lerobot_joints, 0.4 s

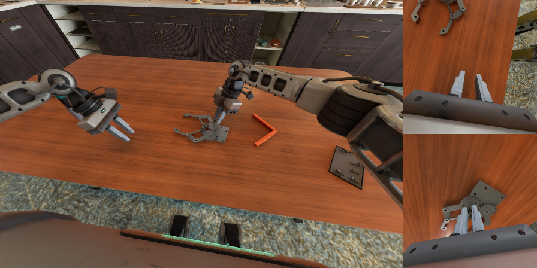R joints 79 8 -90 53 -80 78 101, 522 -1 816, -16 27 -95, -86 -52 0, 10. L joints 26 78 -32 113 -80 78 -64, 360 302 863, 0 -43 -90, -100 0 0, 24. Torso joints 363. Base. Head 8 52. Camera 114 10 1229, 61 8 -79, 14 -99 0
{"right_j1.pos": 78.6, "right_j2.pos": 8.4, "right_j3.pos": -90.2, "right_j4.pos": 53.4, "right_j5.pos": -80.4, "right_j6.pos": 77.5, "right_j7.pos": 101.1, "right_grip.pos": 9, "left_j1.pos": 26.3, "left_j2.pos": 77.9, "left_j3.pos": -32.0, "left_j4.pos": 112.6, "left_j5.pos": -79.6, "left_j6.pos": 77.7, "left_j7.pos": -63.9, "left_grip.pos": 22, "t1.pos": 363.4, "forward.pos": 0.0, "left.pos": 0.0, "turn_left.pos": 0.0, "pan.pos": 7.9, "tilt.pos": 52.0}

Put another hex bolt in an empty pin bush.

{"right_j1.pos": 78.3, "right_j2.pos": 8.4, "right_j3.pos": -90.4, "right_j4.pos": 53.4, "right_j5.pos": -80.6, "right_j6.pos": 77.1, "right_j7.pos": 101.1, "right_grip.pos": 0, "left_j1.pos": 26.3, "left_j2.pos": 77.9, "left_j3.pos": -32.0, "left_j4.pos": 112.6, "left_j5.pos": -79.6, "left_j6.pos": 77.7, "left_j7.pos": -63.9, "left_grip.pos": 22, "t1.pos": 363.4, "forward.pos": -0.1, "left.pos": 0.0, "turn_left.pos": 0.0, "pan.pos": 7.9, "tilt.pos": 52.0}
